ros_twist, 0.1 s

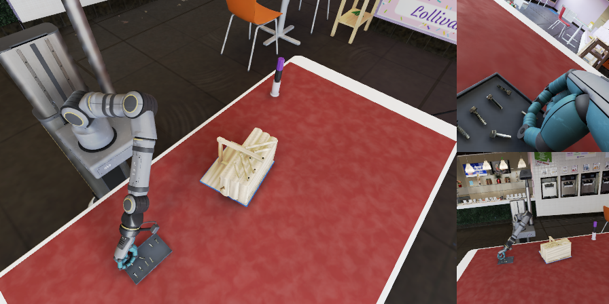R 517 -198 4, 27 -11 -96, 9 -99 14, 0, tips 15 34 89, 16 45 91, 6 37 55. Base. Camera 921 -176 946, -41 46 -79, 74 67 1

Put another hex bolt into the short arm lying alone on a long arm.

twist: {linear: {x: 0.000, y: 0.004, z: 0.042}, angular: {x: 0.00, y: 0.00, z: 0.00}}
gripper: {position: 0.000}
thumb: {thumb_x: 0.000, thumb_y: 0.000, thumb_z: 0.000}
index: {index_x: 0.000, index_y: 0.000, index_z: 0.000}
middle: {middle_x: 0.000, middle_y: 0.000, middle_z: 0.000}
cmd_vel: {linear: {x: 0.000, y: 0.000}, angular: {z: 0.00}}
